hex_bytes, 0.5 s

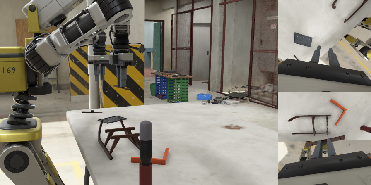R -69 155 1170, 0 100 -1, 51 -1 -86, 17. L -202 174 1529, 0 100 0, -66 0 -75, 26. Base. Camera 447, 0 16 99, 100 0 0

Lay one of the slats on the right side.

8446BBD988028099ECFFF800800800800800800C33800800800
